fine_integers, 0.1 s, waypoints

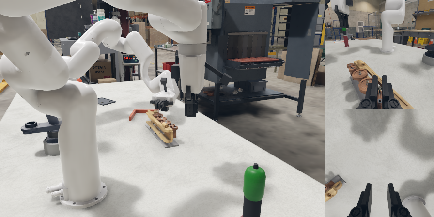R 379 -340 979, 1 0 -100, -60 -80 0, 26. L 428 73 868, -58 -81 0, -81 58 0, 6. Camera 37 -1019 1201, 34 90 -29, 94 -35 -1
37905,-34034,97871,-29826,9847,-92,2600,42847,7337,86829,7412,-14351,7412,631

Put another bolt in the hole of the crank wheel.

37914,-34030,97878,-29827,9850,-93,2600,42749,7309,86228,7407,-14397,7421,546
